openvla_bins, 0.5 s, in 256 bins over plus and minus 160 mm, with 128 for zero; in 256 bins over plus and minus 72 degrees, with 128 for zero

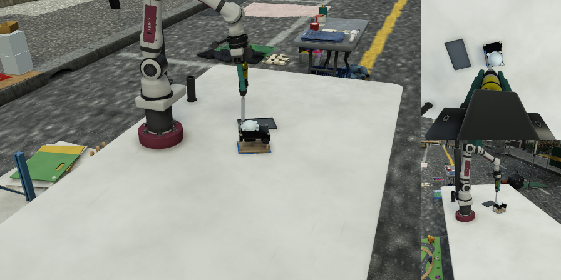R 117 -189 1486, 18 88 44, -26 47 -84, 31. Camera 1535, -4 -88 -47

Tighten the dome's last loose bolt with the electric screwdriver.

128 131 130 128 128 128 1
